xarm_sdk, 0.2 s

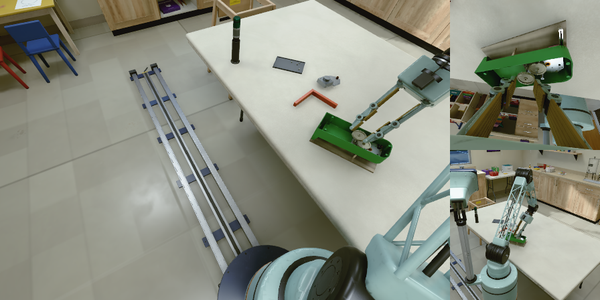R 508 -230 113, -30 57 -77, -87 -49 -3, 45. Base. Head 2 57. Camera 50 213 664, 55 2 -84, 4 -100 0
arm.set_servo_cartesian([508.2, -230.3, 113.4, -177.8, 39.9, -59.1])
arm.set_gripper_position(217)
base.move(0.0, 0.0, 0.0)
head.move(2.5, 56.6)

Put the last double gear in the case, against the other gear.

arm.set_servo_cartesian([508.3, -230.3, 112.4, -177.8, 39.9, -59.1])
arm.set_gripper_position(189)
